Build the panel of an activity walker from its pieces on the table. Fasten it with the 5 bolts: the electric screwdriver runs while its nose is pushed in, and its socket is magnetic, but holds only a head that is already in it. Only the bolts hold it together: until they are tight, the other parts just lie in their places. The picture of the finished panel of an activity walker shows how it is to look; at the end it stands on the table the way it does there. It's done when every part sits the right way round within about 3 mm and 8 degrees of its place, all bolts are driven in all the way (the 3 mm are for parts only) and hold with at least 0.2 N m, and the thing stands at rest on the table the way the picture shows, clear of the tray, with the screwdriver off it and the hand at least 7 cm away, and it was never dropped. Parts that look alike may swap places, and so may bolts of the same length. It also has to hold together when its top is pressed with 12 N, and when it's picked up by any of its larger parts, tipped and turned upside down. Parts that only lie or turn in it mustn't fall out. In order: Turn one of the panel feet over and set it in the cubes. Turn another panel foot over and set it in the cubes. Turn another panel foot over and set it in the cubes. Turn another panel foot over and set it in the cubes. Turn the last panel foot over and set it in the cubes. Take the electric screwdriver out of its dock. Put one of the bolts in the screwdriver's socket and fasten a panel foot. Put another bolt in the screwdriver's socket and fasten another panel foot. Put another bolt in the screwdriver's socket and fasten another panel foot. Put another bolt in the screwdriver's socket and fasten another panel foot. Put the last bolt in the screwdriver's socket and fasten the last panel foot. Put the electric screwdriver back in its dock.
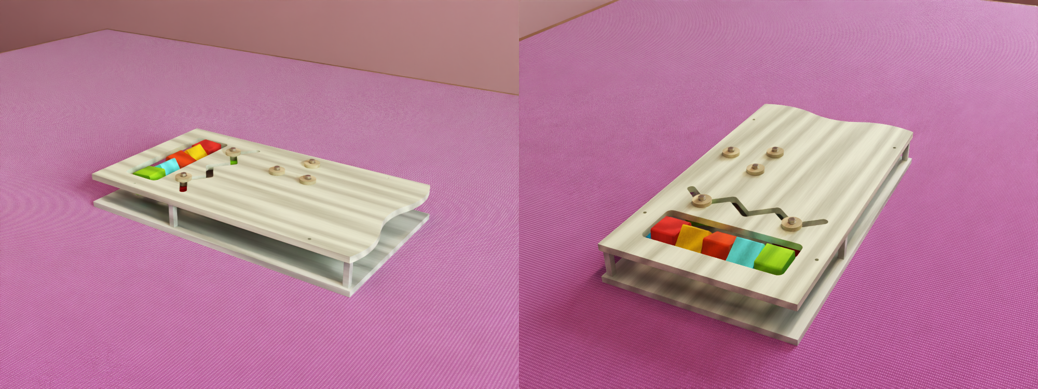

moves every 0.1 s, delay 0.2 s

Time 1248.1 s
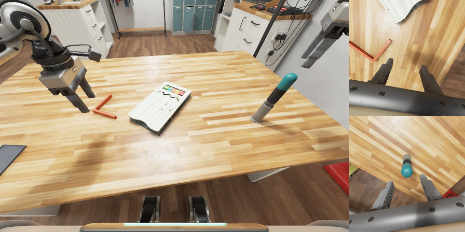C550 R596542338500600500557500582058e615512273 L428569321500600500517500401060e380536273 E500550

hold
hold
hold
hold
hold
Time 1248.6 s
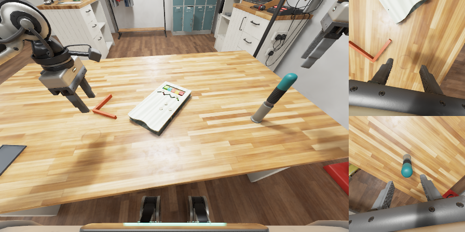C550 R596542338500600500557500582058e615512273 L428569321500600500517500401060e380536273 E500550

done
